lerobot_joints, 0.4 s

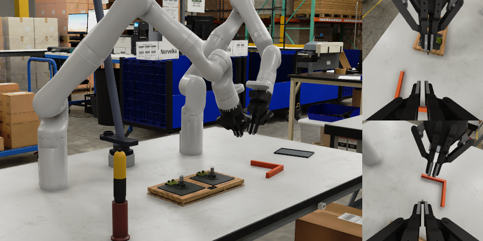R joints 40 41 -2 87 -51 46 -69, 405 200 928, -17 60 -78, 90 41 12, 5. L joints -70 34 -57 125 -13 37 103, 388 309 922, 16 -57 -81, -96 -26 0, 8. Camera 1469 -1156 1275, -69 70 -18, 71 71 1
{"right_j1.pos": 39.8, "right_j2.pos": 41.3, "right_j3.pos": -1.6, "right_j4.pos": 86.8, "right_j5.pos": -50.6, "right_j6.pos": 45.6, "right_j7.pos": -69.4, "right_grip.pos": 6, "left_j1.pos": -70.3, "left_j2.pos": 34.3, "left_j3.pos": -57.5, "left_j4.pos": 125.4, "left_j5.pos": -12.7, "left_j6.pos": 36.7, "left_j7.pos": 102.8, "left_grip.pos": 9}

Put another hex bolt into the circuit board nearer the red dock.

{"right_j1.pos": 38.5, "right_j2.pos": 36.3, "right_j3.pos": -1.7, "right_j4.pos": 93.4, "right_j5.pos": -38.8, "right_j6.pos": 44.5, "right_j7.pos": -45.5, "right_grip.pos": 0, "left_j1.pos": -71.3, "left_j2.pos": 34.0, "left_j3.pos": -57.7, "left_j4.pos": 124.9, "left_j5.pos": -12.6, "left_j6.pos": 38.0, "left_j7.pos": 103.2, "left_grip.pos": 11}
